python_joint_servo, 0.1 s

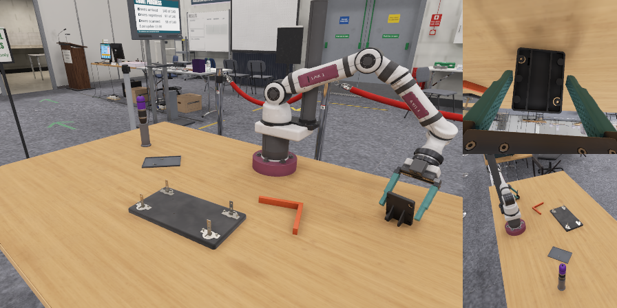R joints -96 61 75 -66 80 113, 106 448 804, 65 -16 -74, 25 97 0, 80. Camera 907 503 1232, -73 -57 -38, -62 79 0
arm.servo_j([-1.676, 1.069, 1.315, -1.143, 1.391, 1.980])
arm.gripper.move(0.080)

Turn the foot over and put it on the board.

arm.servo_j([-1.609, 0.994, 1.382, -0.975, 1.233, 1.929])
